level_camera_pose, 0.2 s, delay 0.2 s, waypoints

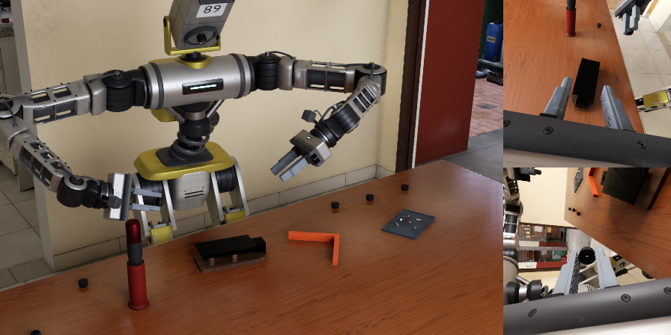R -241 772 1629, 86 32 40, -10 86 -49, 22. L 68 697 1633, -76 54 -35, -38 5 92, 42. Base. Camera 916, 0 39 92, 100 0 0
R440693657586532540490586451022 L517674658424554465462505592042 B500500500

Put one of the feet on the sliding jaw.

R463687652591500542509598480019 L510673651416537461459501591042
